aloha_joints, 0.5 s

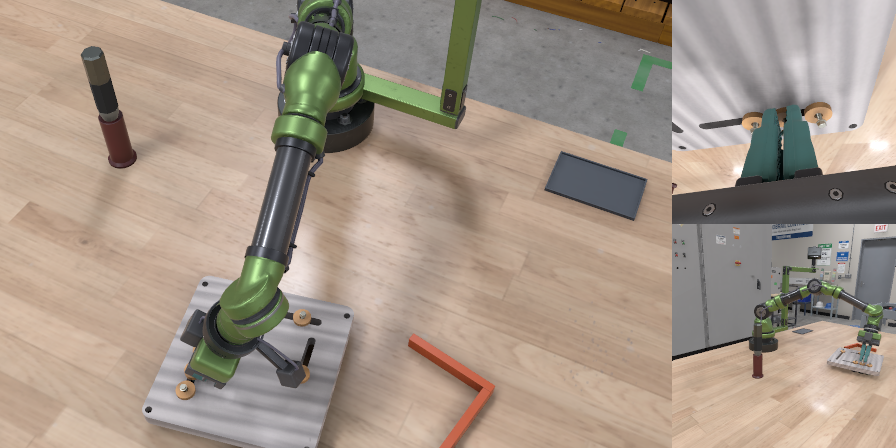R joints -27 58 -17 57 -36 86 76, 544 94 62, 3 -42 -91, 98 17 -5, 8. Camera 917 466 957, -57 -28 -77, -44 90 1
[-0.471, 1.013, -0.289, 0.996, -0.630, 1.502, 1.322, 0.09]

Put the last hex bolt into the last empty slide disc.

[-0.470, 1.020, -0.288, 0.998, -0.626, 1.492, 1.329, 0.00]
